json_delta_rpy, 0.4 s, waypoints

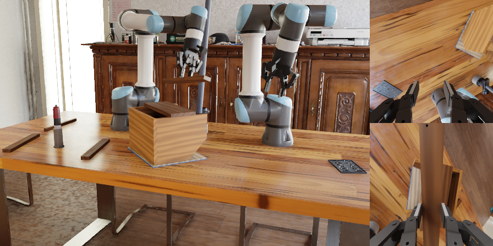R 348 53 345, 36 -8 -93, 78 -52 35, 36. L 486 443 317, -19 -23 -95, -32 -91 28, 49. Camera 1868 602 491, -92 -33 -22, -34 94 0

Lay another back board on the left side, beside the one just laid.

{"right": {"position": {"x": -19.1, "y": -15.2, "z": -15.4}, "rotation": {"roll": -0.6, "pitch": 12.8, "yaw": -10.7}, "grip": 0.34}, "left": {"position": {"x": -5.1, "y": 35.5, "z": -14.8}, "rotation": {"roll": 13.4, "pitch": -10.9, "yaw": 4.1}}}
